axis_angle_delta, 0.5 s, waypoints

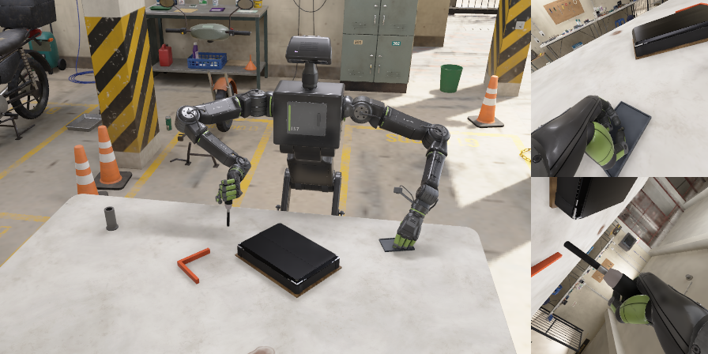R 559 -267 225, 77 -64 2, 64 77 -1, 0, tips 35 62 103, 20 36 69, 5 34 70, -10 31 65, -22 31 60. L 415 388 -1, -8 -29 -96, -97 26 0, 2, tips 17 -34 106, 18 -60 108, 6 -44 74, -10 -40 66, -21 -39 59. Base. Camera 2071 229 1147, -86 -18 -47, -19 98 -1

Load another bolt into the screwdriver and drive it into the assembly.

right position: 0.0 0.0 0.0; rotation: 0.98 0.19 -0.02 0.3; thumb: 0.0 0.3 -0.1; index: 0.0 0.9 -0.9; middle: 0.1 1.2 -1.2; ring: 0.0 1.1 -1.6; little: 0.2 0.9 -1.0
left position: 0.0 0.0 -0.3; rotation: 0.46 -0.56 0.69 0.1; gripper: 0.0; thumb: 0.0 -0.2 0.0; index: 0.0 0.3 0.0; middle: 0.0 0.0 0.0; ring: 0.0 0.0 0.0; little: 0.0 0.0 0.0
base: 0.0 0.0 0.0
